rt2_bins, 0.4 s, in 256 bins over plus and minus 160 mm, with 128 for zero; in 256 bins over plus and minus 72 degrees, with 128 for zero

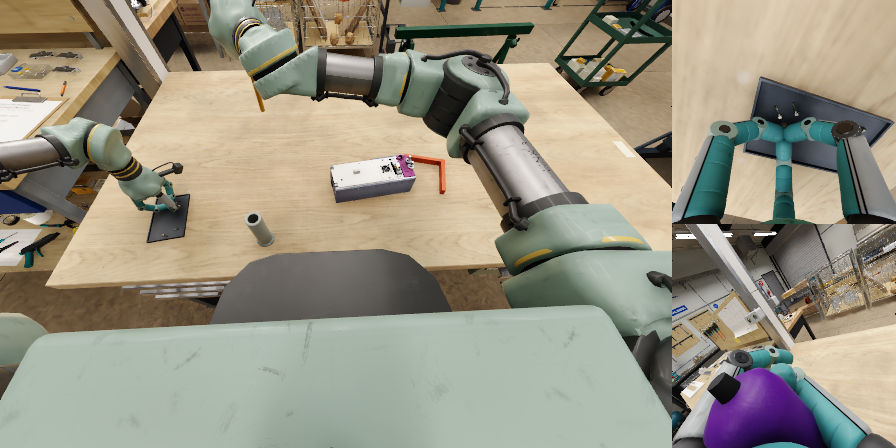R 656 188 397, 86 50 3, 26 -38 -89, 12, tips 0 3 136, -14 -8 58, 19 -12 86. L 484 470 5, 0 0 -100, -54 -84 0, 1, tips 0 8 131, 7 -4 131, -7 -4 132. Base. Camera 93 0 560, 49 -3 -87, -5 -100 0

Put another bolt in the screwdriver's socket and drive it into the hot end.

0 128 128 128 128 128 128 255 128 128 128 129 128 127 128 128 128 133 99 166 111 120 128 255 128 128 128 128 128 128 129 129 128 128 128 128
